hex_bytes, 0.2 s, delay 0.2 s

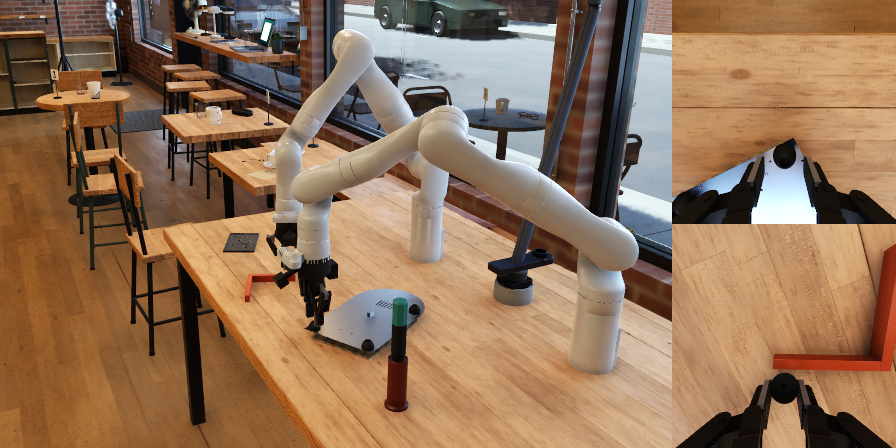R -126 765 1761, 0 100 0, -100 0 -8, 27. L -49 746 1418, 0 100 0, -45 0 89, 42. Camera 1576, 0 35 94, 100 0 0

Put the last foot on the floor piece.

8707C56CA8668A09DDFFF78B72862A68B809800829
